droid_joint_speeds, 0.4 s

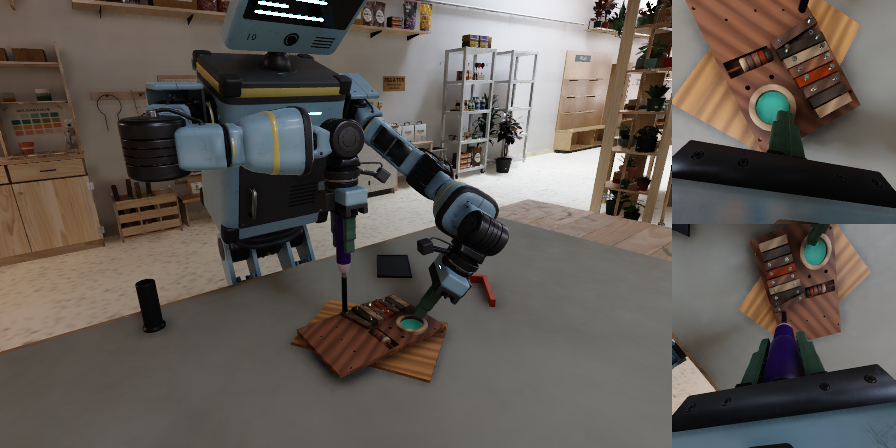R joints 106 22 -90 105 -94 89 -3, 436 -50 197, 0 0 -100, 100 -7 0, 34. L joints 79 12 -63 50 86 -89 -100, 533 73 44, -34 -41 -84, -76 64 0, 0. Torso joints 456. Base. Camera 1022 -445 472, -80 51 -31, 55 83 -3

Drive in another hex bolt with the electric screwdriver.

[0.00, 0.00, 0.00, 0.00, 0.00, 0.00, 0.00, 0.82, 0.00, 0.00, 0.00, 0.00, 0.00, 0.00, 0.00, 1.00, 0.000, 0.000, 0.000, 0.000]
